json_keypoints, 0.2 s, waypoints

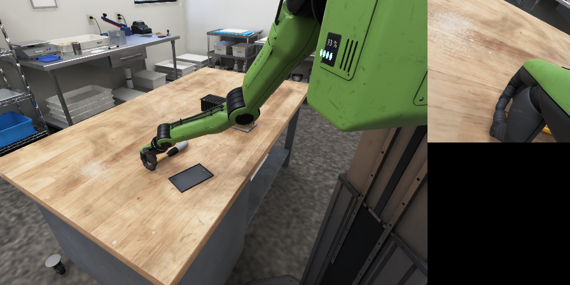R 484 -492 0, 11 5 -99, 57 -82 2, 0, tips 17 39 106, 19 51 108, 7 45 64, -10 43 57. Base. Camera 338 290 606, -13 -83 -54, -99 16 0
{"arm": {"points": [470.0, -498.1, 119.4, 478.1, -483.9, 0.1, 489.4, -500.4, 0.6], "thumb": [17.4, 38.5, 105.7], "index": [19.1, 51.3, 108.1], "middle": [6.7, 44.6, 64.5], "ring": [-9.8, 42.7, 57.1]}, "base": [0.0, 0.0, 0.000]}

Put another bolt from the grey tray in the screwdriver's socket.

{"arm": {"points": [469.4, -495.4, 119.4, 476.2, -482.0, -0.1, 487.7, -498.3, 0.4], "thumb": [17.4, 41.8, 103.7], "index": [20.2, 47.4, 106.0], "middle": [6.7, 44.2, 64.5], "ring": [-9.8, 42.1, 57.3]}}
